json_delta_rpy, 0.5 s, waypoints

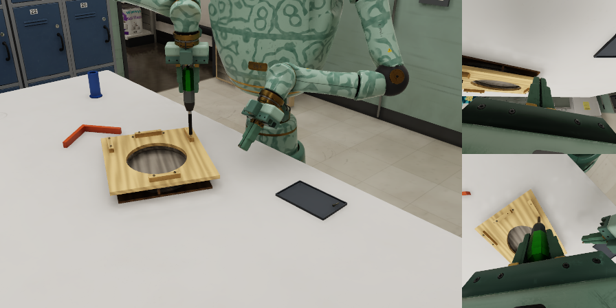R 345 -125 963, 0 0 -100, -40 92 0, 30. L 388 59 844, 62 -27 -74, 54 83 15, 2. Base. Camera 1433 482 1402, -81 -36 -46, -40 91 0

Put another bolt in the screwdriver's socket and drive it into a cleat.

{"right": {"position": {"x": -0.3, "y": -0.3, "z": -4.7}, "rotation": {"roll": 0.0, "pitch": 0.1, "yaw": 0.0}, "grip": 0.14}, "left": {"position": {"x": -1.4, "y": -10.3, "z": 2.6}, "rotation": {"roll": -1.0, "pitch": -2.9, "yaw": -0.6}, "grip": 0.00}}
